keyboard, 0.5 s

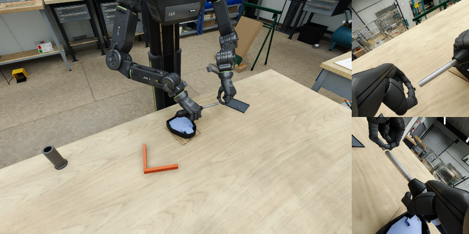R 81 557 554, 13 99 -11, 78 -17 -60, 0, tips 32 55 85, 16 29 61, 5 28 61, -7 24 59, -19 27 57. L 205 524 629, -26 96 -10, -47 -3 88, 0, tips 15 -33 90, 16 -43 91, 5 -38 54, -9 -36 48, -18 -34 44. Base. Camera 617, -1 70 72, 100 1 0

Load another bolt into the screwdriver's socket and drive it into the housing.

R> a7 w11 i11 e1 j6 thumb -1 0 0 middle -1 1 1
